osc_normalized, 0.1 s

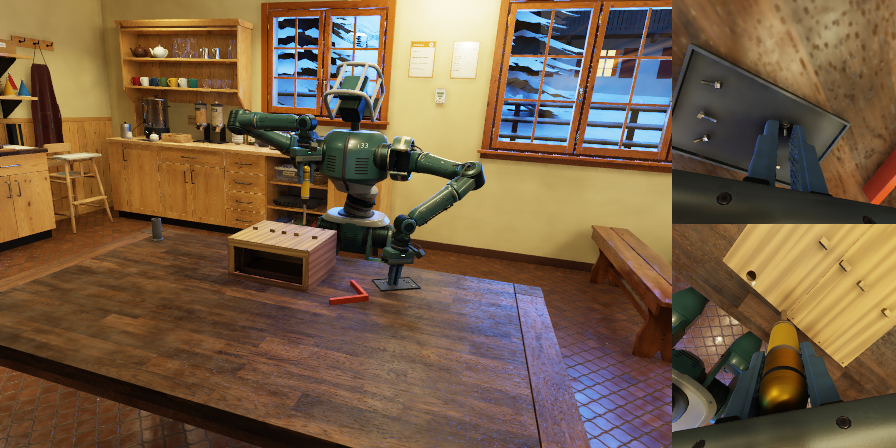R 317 -101 1090, 0 0 -100, 81 -59 0, 31. L 401 274 779, 7 -10 -99, 75 -65 12, 12. Base. Camera 1799 502 1369, -92 -29 -27, -32 95 5

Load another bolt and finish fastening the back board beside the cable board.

[0.000, 0.000, 0.000, 0.000, 0.000, 0.000, 1.00, 0.001, 0.000, 0.031, 0.000, 0.000, 0.013, 0.78, 0.000, 0.000, 0.000]
